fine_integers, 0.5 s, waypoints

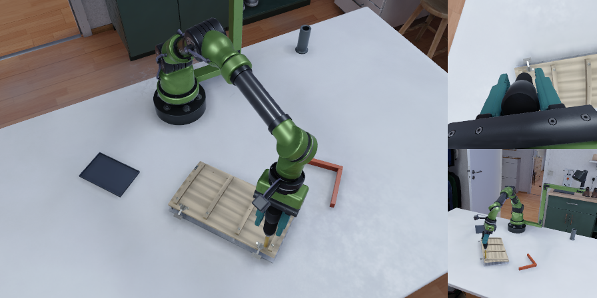R 569 -10 188, 16 -24 -96, -81 -58 1, 39. Camera 854 -260 967, -53 26 -81, 45 90 0
56909,-994,18802,26415,-13568,3824,3867

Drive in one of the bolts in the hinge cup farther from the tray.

56924,-1150,18867,26463,-13614,3764,8
